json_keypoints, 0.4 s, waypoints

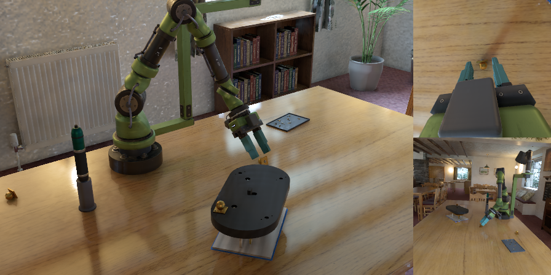R 245 308 40, 63 9 -77, 14 -99 0, 45. Camera 1268 -612 718, -74 52 -42, 58 81 -2
{"arm": {"points": [169.2, 296.8, 132.8, 240.1, 339.9, 40.3, 249.4, 275.6, 40.2]}}

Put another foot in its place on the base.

{"arm": {"points": [169.7, 297.0, 110.0, 241.7, 340.1, 18.2, 250.9, 275.7, 18.3]}}
